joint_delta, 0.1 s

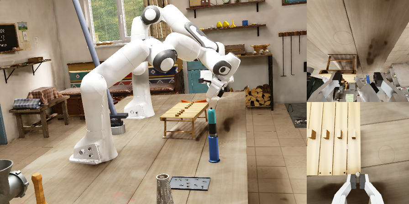R joints 23 58 31 66 1 82 -126, 512 166 139, -55 9 -83, 15 99 0, 6. L joints -11 8 8 136 33 46 -127, 541 336 164, -6 -42 -91, 99 -14 0, 60. Camera 720 -1784 579, -26 94 -22, 97 24 -9

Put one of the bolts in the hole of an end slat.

R489487504530504469492494
